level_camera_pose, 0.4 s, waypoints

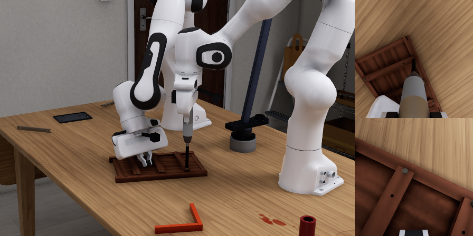R -92 739 1788, 33 85 -40, -78 0 -63, 0. L 44 559 1755, 1 100 0, -19 0 -98, 32. Camera 774, 0 31 95, 100 -2 0
R477685697533585460422500437000 L511640689501600500481500402032

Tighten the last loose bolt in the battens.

L511640689501600500481500402000
